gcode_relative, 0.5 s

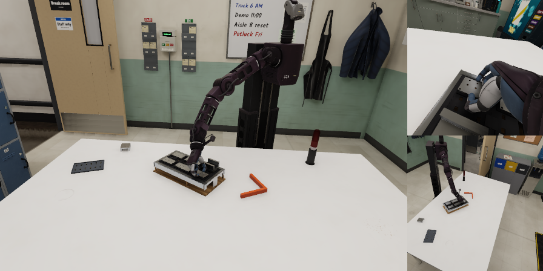R 327 -658 65, 44 21 -87, 45 -89 1, 19, tips 13 17 91, 14 61 91, 5 38 53, -8 36 47, -18 35 43. Base. Camera 1160 -1079 671, -81 42 -41, 45 89 2

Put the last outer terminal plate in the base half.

G91 G1 X-0.5 Y1.6 Z1.0 A0.0 B0.0 C0.0 S4.5
